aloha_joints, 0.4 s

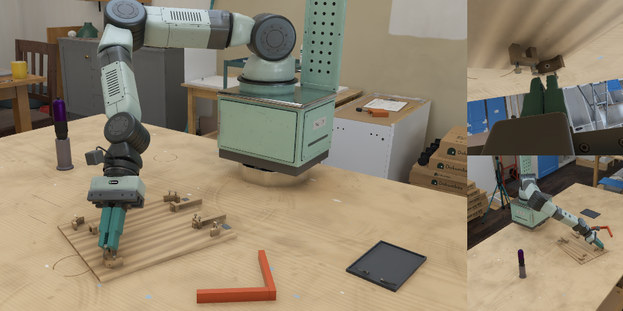R joints 46 82 53 102 31 -19 81, 591 -1 50, 60 37 -71, -44 89 9, 6. Camera 1094 614 485, -78 -53 -33, -57 82 2
[0.798, 1.439, 0.927, 1.788, 0.546, -0.323, 1.419, 0.06]

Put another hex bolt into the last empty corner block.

[0.798, 1.451, 0.927, 1.781, 0.537, -0.326, 1.417, 0.00]
